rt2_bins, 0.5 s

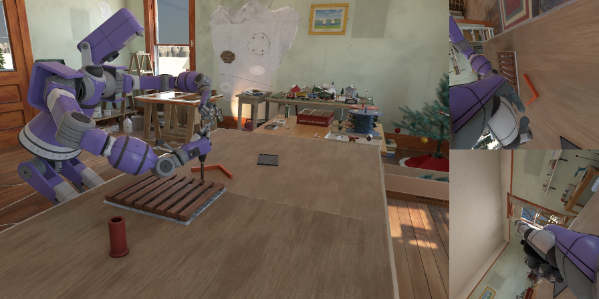R 632 -145 964, 0 94 33, 99 -5 14, 0, tips 67 95 79, 21 35 77, 6 29 63, -11 27 59. L 602 194 946, 77 -24 -59, 48 82 30, 3, tips 17 -34 107, 18 -60 108, 6 -44 74, -10 -40 66. Base. Camera 903 -1244 1237, -17 94 -29, 98 18 2

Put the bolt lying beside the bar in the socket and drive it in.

0 128 128 127 128 128 128 255 128 128 128 128 128 128 128 128 128 128 128 128 128 128 128 128 128 128 249 128 128 128 128 128 128 128 128 128 128 128 128 128 128 128
